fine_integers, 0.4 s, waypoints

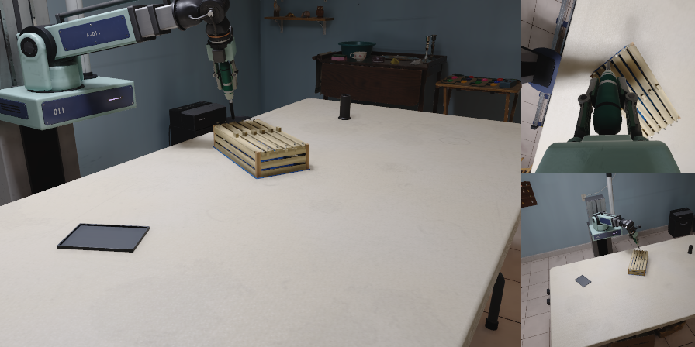R 510 257 200, -11 33 -94, 91 42 4, 30. Base. Camera 1405 -873 449, -53 77 -35, 82 57 -1
50961,25677,20016,-15224,-24053,-3291,3003,0,0,0

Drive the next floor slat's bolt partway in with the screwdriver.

49830,27326,21216,-16133,-25536,-851,43,-5,84,0
